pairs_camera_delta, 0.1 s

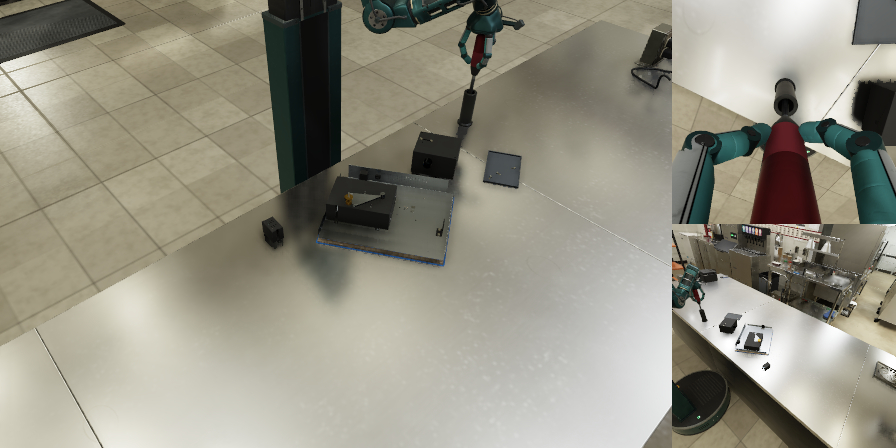R 411 -478 1531, -2 72 70, -75 45 -48, 28, tips 0 -22 152, 21 12 151, -18 10 151. Base. Camera 932, 0 -72 -69

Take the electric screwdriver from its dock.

position x=-1 y=+28 z=+29 rotation rx=-0.1 ry=+0.1 rz=-0.2 grip=-15 thumb thumb_x=-1 thumb_y=+26 thumb_z=-14 index index_x=-31 index_y=-19 index_z=-22 middle middle_x=+26 middle_y=-20 middle_z=-20 | base forward=+0 left=+0 turn_left=+0.0
